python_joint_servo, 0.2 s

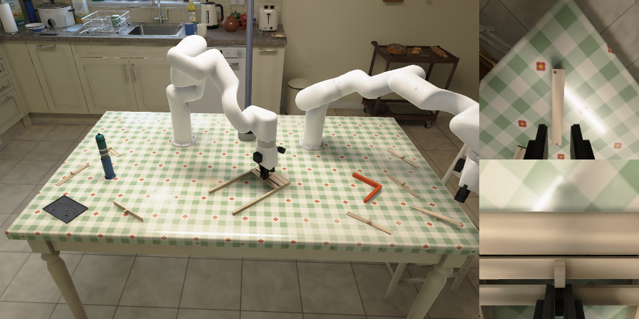R joints 30 26 23 117 -15 40 -68, 379 81 47, 0 0 -100, 76 65 0, 7. L joints -38 54 -1 49 0 77 9, 605 759 150, -1 0 -100, 74 -67 -1, 20. Camera 1507 12 891, -82 -3 -57, -4 100 1
right.servo_j([0.531, 0.462, 0.395, 2.035, -0.269, 0.691, -1.182])
right.gripper.move(0.007)
left.servo_j([-0.661, 0.938, -0.011, 0.862, 0.008, 1.344, 0.163])
left.gripper.move(0.020)

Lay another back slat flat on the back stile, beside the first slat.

right.servo_j([0.532, 0.464, 0.394, 2.035, -0.270, 0.688, -1.181])
right.gripper.move(0.020)
